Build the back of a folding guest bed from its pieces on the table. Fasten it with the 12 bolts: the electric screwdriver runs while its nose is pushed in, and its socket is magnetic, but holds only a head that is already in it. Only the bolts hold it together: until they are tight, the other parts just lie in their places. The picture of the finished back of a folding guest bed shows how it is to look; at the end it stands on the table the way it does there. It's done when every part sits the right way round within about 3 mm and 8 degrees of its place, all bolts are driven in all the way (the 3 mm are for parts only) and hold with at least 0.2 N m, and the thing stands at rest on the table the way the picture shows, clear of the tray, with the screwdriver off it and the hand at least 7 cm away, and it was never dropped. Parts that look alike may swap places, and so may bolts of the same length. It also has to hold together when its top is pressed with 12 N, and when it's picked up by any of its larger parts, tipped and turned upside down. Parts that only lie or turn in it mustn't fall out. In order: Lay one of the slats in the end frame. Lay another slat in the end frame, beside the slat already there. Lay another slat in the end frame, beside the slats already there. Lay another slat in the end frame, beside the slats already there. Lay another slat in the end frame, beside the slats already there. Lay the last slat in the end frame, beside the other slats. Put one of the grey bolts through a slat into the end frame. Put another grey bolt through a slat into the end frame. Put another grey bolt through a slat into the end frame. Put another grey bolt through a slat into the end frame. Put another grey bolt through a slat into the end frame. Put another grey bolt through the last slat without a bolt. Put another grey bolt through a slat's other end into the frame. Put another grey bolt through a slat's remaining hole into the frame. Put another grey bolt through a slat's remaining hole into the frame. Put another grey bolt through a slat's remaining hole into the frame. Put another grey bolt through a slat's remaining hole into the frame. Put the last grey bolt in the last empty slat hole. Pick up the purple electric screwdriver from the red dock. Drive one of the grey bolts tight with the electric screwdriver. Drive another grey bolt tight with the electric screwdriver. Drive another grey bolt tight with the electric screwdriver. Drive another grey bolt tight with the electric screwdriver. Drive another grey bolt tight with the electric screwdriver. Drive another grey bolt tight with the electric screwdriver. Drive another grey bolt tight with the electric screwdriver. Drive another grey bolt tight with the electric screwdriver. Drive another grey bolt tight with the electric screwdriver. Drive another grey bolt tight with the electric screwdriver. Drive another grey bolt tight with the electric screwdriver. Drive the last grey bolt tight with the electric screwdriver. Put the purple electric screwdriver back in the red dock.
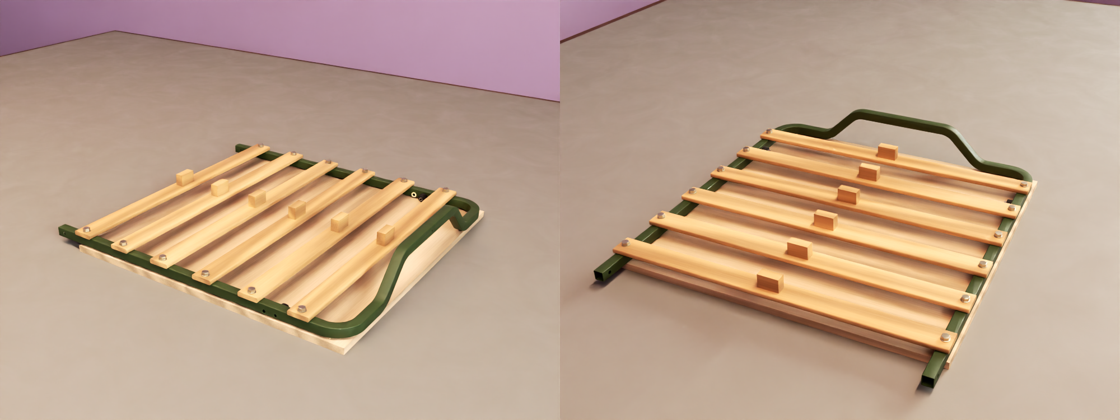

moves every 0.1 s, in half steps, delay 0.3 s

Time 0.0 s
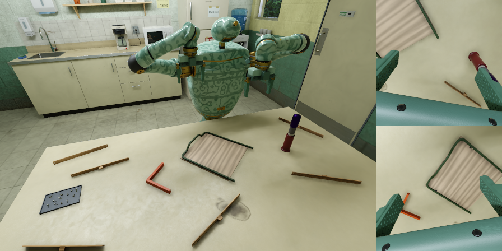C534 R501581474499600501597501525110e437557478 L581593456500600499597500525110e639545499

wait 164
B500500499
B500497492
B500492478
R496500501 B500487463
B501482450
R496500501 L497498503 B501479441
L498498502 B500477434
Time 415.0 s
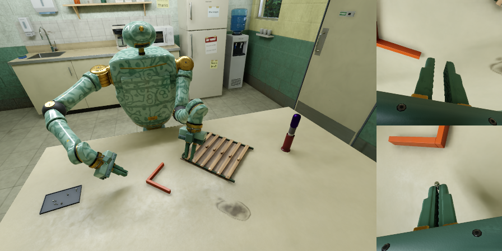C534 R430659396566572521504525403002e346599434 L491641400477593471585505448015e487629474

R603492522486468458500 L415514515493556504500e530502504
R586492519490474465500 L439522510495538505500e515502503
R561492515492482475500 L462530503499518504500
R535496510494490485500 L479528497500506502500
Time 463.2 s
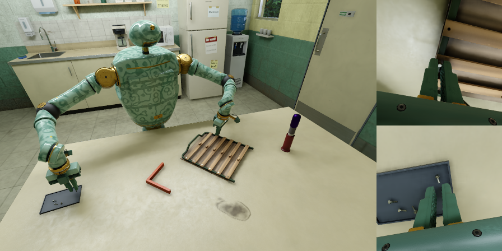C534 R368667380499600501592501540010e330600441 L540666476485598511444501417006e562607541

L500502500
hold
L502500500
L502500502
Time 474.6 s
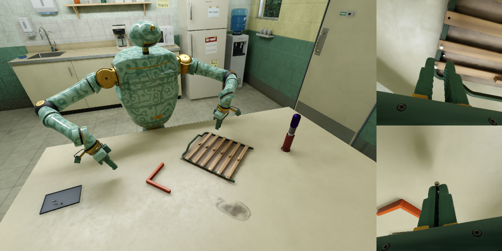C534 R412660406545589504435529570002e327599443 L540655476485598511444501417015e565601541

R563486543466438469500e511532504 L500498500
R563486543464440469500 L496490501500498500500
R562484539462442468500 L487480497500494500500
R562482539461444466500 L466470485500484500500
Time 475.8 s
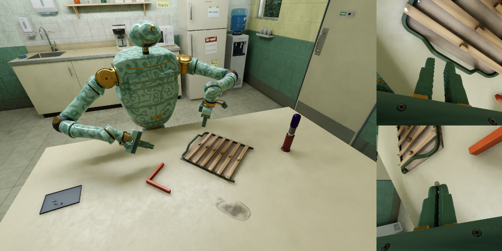C534 R454650433583550524478569431002e340622444 L513641465482598504484501401015e562594524

R560484538454472459500 L413464460500458500500
R558484538454476459500 L420470465500462500500
R554486537454478461500 L430486471498468502500
R546486532459484464500 L446508479498480502500
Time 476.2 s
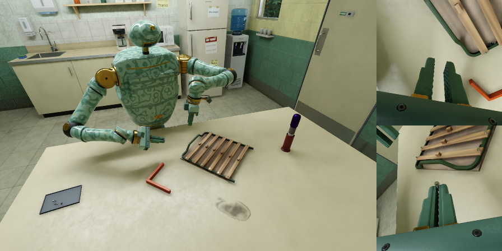C534 R468647442589534530515541410002e349631446 L493633456482598497517500401015e555586508

R539490526467488473500 L466524485498490500500
R522494517482494484500 L482526492
R510496508492498492500 L491520496
hold
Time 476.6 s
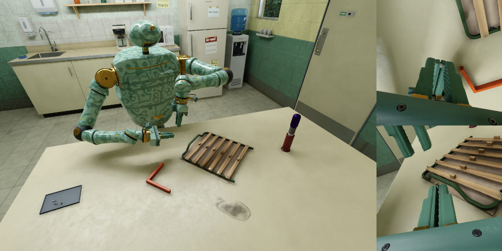C534 R478644449592520534534505406002e358638448 L481633451483598494533500406015e548585499

L500500500500500500500
hold
L500500500
hold
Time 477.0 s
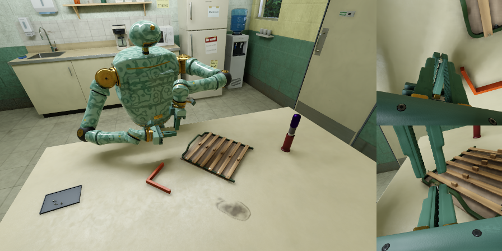C534 R480644450592518535535501406002e359639449 L480636451482598493534500406015e547587498

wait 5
L498502500500500500497
L496508499
L495514497
L495516497
L498512498
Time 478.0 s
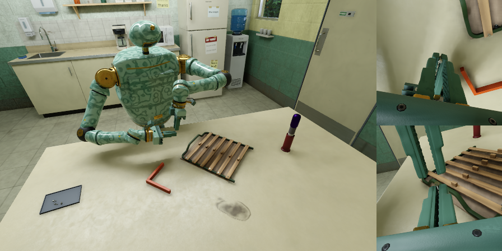C534 R480644450592518535535501406002e359639449 L480637450482598493534500406012e546587498

L498506500
hold
hold
L500500502500500500497
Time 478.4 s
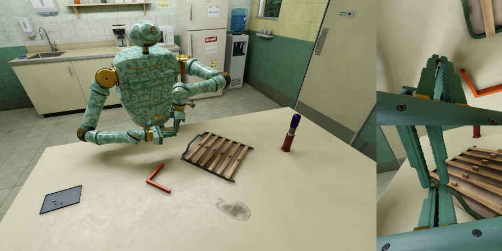C534 R480644450592518535535501406002e359639449 L479640450482598493534500406012e546589498

hold
L500500500500500500497
hold
R500498500 L498498502500500500497
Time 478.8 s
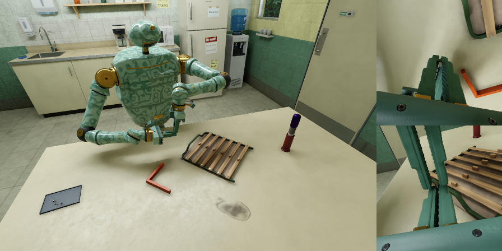C534 R480644450592518535535501406002e359639449 L479640450482598493534500406009e546590498

hold
hold
L498500500500500500505
hold
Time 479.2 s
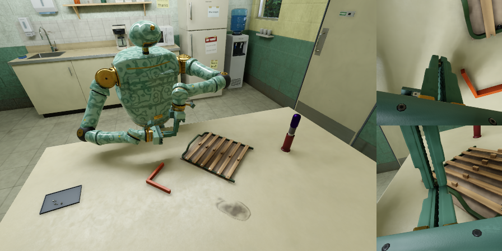C534 R480644450592518535535501406002e359639449 L479640450483598493534499406005e546589498

hold
hold
hold
hold
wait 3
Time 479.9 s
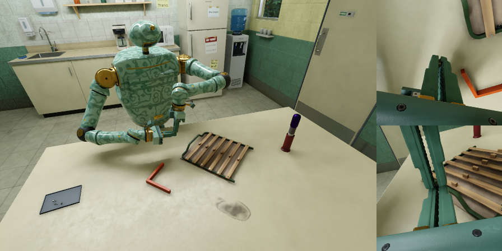C534 R480644450592518535535501406002e359639449 L479640450483598493534500406006e546589497

hold
hold
R500498500500500500514
R500498500500500500507
L500500502
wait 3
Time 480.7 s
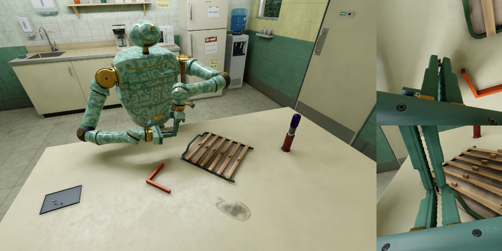C534 R480643450592518535535501406008e359639449 L479640450482598493534500406006e546589498

hold
R494500499
R483500498
R464502488503500503500
R447504475509500510500
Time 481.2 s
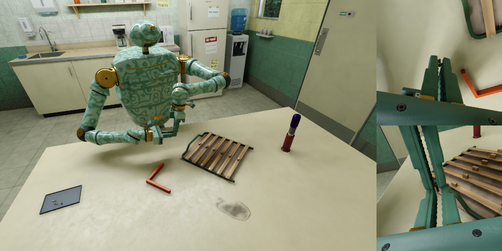C534 R479643450592518535535501406008e358639449 L479640450482598493534500406006e546589498

R432506464517504523500 L509500504500498500500
R425510458528508535500 L522502507500494500500
R423512452536512543500 L544508515500488500500e528512535
R422514446540516548500 L566514520500484500500
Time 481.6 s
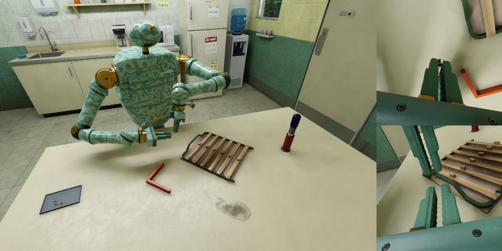C534 R468645444591524535533511406008e349633448 L480640450483598493534500406006e546590498

R419512443540520550500 L579516521500480500500
R415510441540526550500 L583516522500478500500
R415510441540532550500 L585516524500478500500
R415512441538534551500 L588516525500478500500
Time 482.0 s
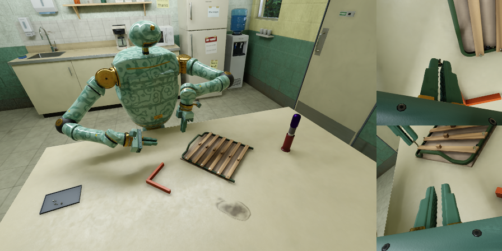C534 R451647433583544534512546412008e338619443 L493643454483598491545499411005e554592509

R417512441536538549500 L586520526502478500500
R415512441535544547500 L585522524502478500500
R413510442535548545500 L585520524500478498500
R412506440533552544500 L586520526500478498500
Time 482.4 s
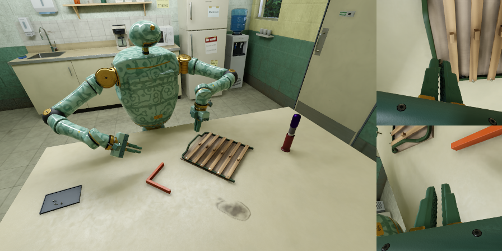C534 R432650420571564530469566432008e332605441 L512647459484598488560500420005e562593524

R414506438531556544500 L584520526500478500500
R414506436530558542500 L579522523500478500500
R415508433529562538500 L577520523500480500500
R417512435529566536500 L576520526500480500500
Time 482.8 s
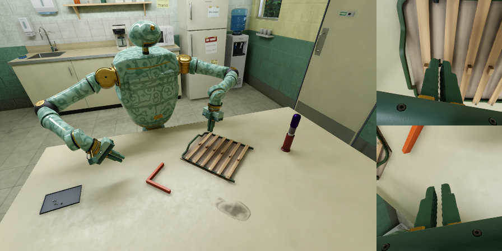C534 R413652406558579523427562470008e328596441 L531652464486598486572500431005e566594539

R420512436527568537500 L562524521500484498500
R418512439524570535500 L540530511500490498500
R416512439524574532500 L520528506
R412512440523576530500 L506522501
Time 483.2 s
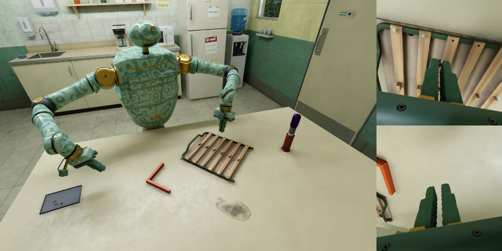C534 R394654392544588517411540523008e328594440 L547657469489598484581500442005e567594548

R415512441523578528500 L500512500
R419510441520580526500
R421508442519580522500
R425510443519578518500
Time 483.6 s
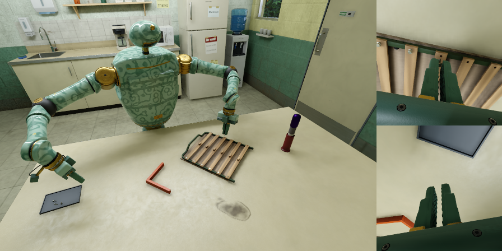C534 R375656379532594512434513574008e330595438 L550662470489598484583500444005e567596549

R440518454514562515500
R458530469509542512500
R478536483504524507500
R492536494
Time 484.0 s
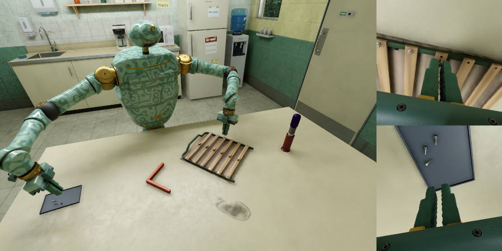C534 R359659367525596510483495598008e337597433 L550662469489598484583500444005e567596549

R500524498
R500512500
R500504502
hold
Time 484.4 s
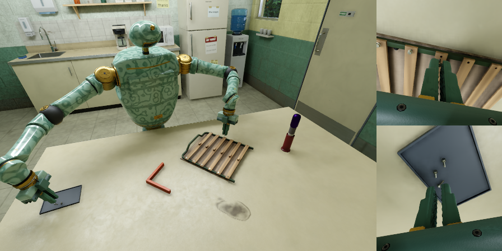C534 R356666365523597509493492599008e340600431 L550662469489598484583500444005e567596549

hold
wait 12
L500504498
L501510496
L501510496
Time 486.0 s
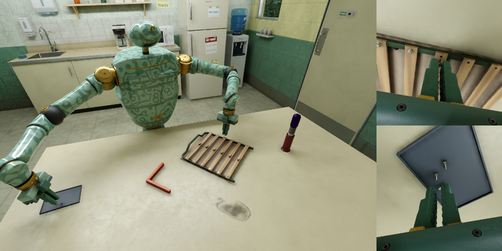C534 R356666365523597509493492599008e340601431 L550662469489598484583500444005e567596549

hold
L500502500
hold
hold
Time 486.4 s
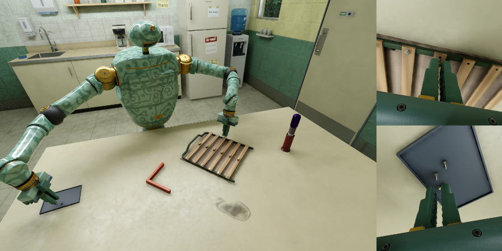C534 R356666365523597509493492599008e340601431 L550664469489598484583500444005e566597548

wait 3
L500500502
hold
L498500502
L498500502
L498502502
hold
L500500500
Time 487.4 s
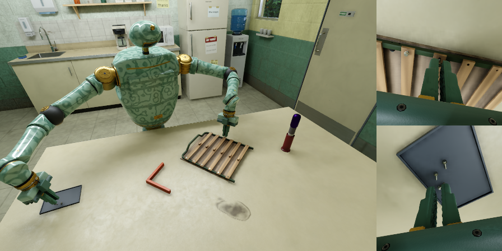C534 R356666365523597509493492599008e340601431 L550664469489598484583500444005e566597548

hold
L502500500
hold
L500500502
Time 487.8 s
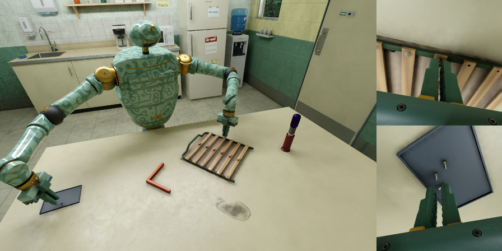C534 R356666365523597509493492599008e340601431 L550664469489598484583500444005e566597548

L498500502
hold
L498500500
hold
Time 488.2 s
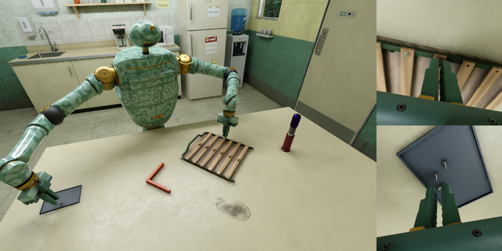C534 R356666365523597509493492599008e340601431 L550665469489598484583500444005e566597548

L500500502
L498500502
hold
L498502500
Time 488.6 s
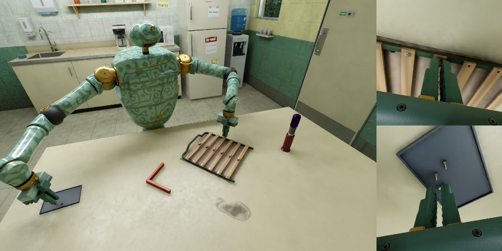C534 R356666365523597509493492599008e340601431 L550665469489598484583500444005e566597548

hold
hold
L500498498
L502500498
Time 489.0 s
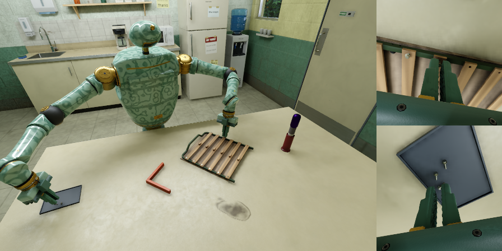C534 R356666365523597509493492599008e340601431 L550665469489598484583500444005e566598548

hold
hold
L500500502
hold
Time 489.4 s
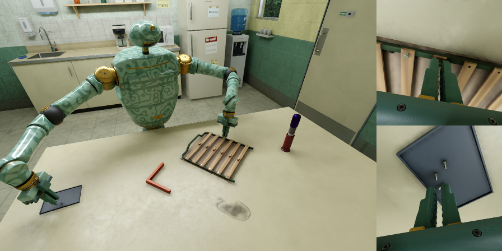C534 R356666365523597509493492599008e340601431 L550665469489598484583500444005e566598548

hold
hold
L500500500
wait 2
Le489536507
hold
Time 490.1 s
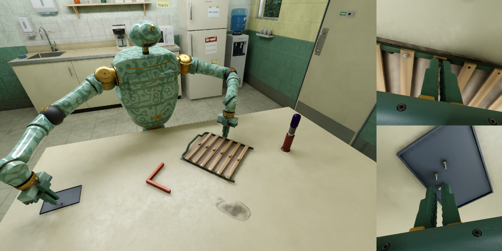C534 R356666365523597509493492599008e340601431 L550666469489598484583500444005e566598548

hold
hold
hold
L498500502
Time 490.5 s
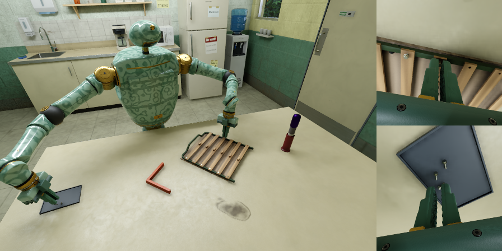C534 R356666365523597509493492599008e340600431 L550666469489598484583500444005e565602549

L499500504
hold
L500500502
L500502502
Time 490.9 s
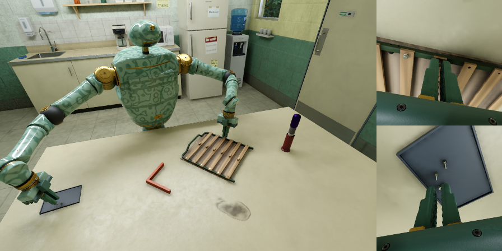C534 R356666365523597509493492599008e340600431 L550666469489598484583500444005e565602549

hold
L498502502
hold
L498500500
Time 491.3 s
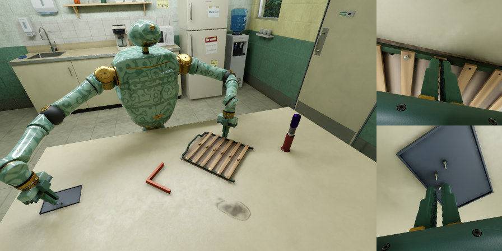C534 R356666365523597509493492599008e340600431 L550666469489598484583500444005e565602549

hold
hold
L500502500
hold
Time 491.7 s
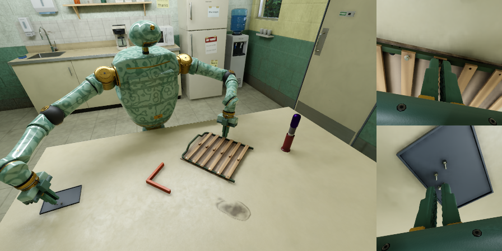C534 R356666365523597509493492599008e340600431 L550666469489598484583500444005e565602549

L502502500
L502500500
hold
hold
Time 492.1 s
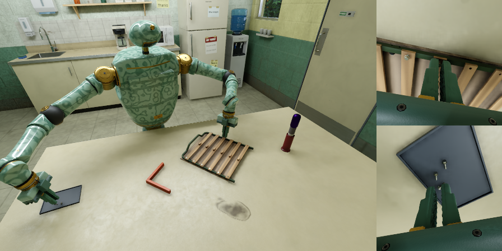C534 R356666365523597509493492599008e340600431 L550666469489598484583500444005e565602549

hold
L500500500
hold
hold
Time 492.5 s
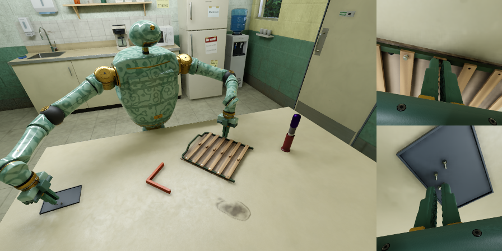C534 R356666365523597509493492599008e340600431 L550666469489598484583500444005e565602549

Le497516503
hold
hold
hold
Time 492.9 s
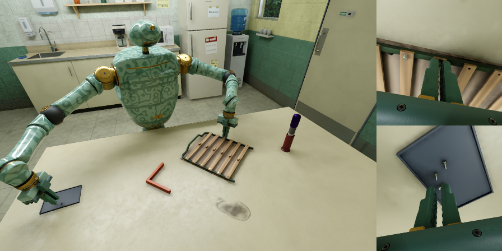C534 R356666365523597509493492599008e340601431 L550666469489598484583500444005e564604549

hold
L498502502
hold
L497500503
